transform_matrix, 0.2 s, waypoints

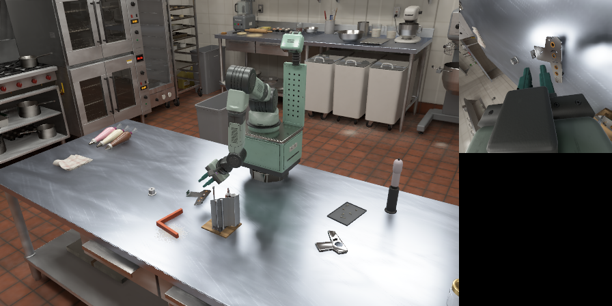R 356 -126 84, 16 -72 -68, -11 67 -74, 20. Camera 1507 891 947, -72 -54 -43, -59 81 -4
matrix: -0.981 -0.110 0.158 0.356 -0.191 0.668 -0.719 -0.126 -0.026 -0.736 -0.677 0.084; gripper: 0.020

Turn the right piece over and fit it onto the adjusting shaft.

matrix: -0.982 -0.091 0.168 0.352 -0.191 0.540 -0.820 -0.112 -0.016 -0.837 -0.547 0.087
